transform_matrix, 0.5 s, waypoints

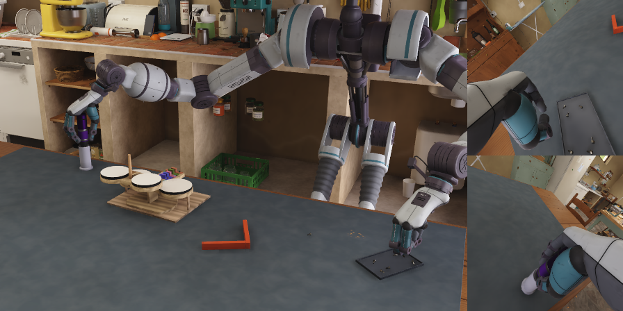R 580 -832 883, 5 4 -100, 72 -70 1, 25, tips 23 35 153, 34 80 154, 9 81 154. L 775 345 830, 0 0 -100, -93 36 0, 0, tips 24 -44 134, 27 -72 136, 9 -54 93. Base. Camera 2017 472 1547, -84 -41 -37, -44 90 0
right matrix: 0.694 0.718 0.054 0.580 0.717 -0.696 0.040 -0.832 0.067 0.011 -0.998 0.883; gripper: 0.025; thumb: 0.023 0.035 0.153; index: 0.034 0.080 0.154; middle: 0.009 0.081 0.154
left matrix: -0.359 -0.933 -0.001 0.775 -0.933 0.359 -0.004 0.345 0.004 0.000 -1.000 0.830; gripper: 0.000; thumb: 0.024 -0.044 0.134; index: 0.027 -0.072 0.136; middle: 0.009 -0.054 0.093
base: 0.000 0.000 0.000

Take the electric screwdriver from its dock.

right matrix: 0.693 0.718 0.057 0.578 0.717 -0.696 0.039 -0.835 0.068 0.014 -0.998 0.932; gripper: 0.010; thumb: 0.026 0.063 0.144; index: 0.032 0.067 0.150; middle: 0.009 0.067 0.149
left matrix: 0.023 -1.000 0.009 0.736 -1.000 -0.023 -0.013 0.254 0.013 -0.009 -1.000 0.831
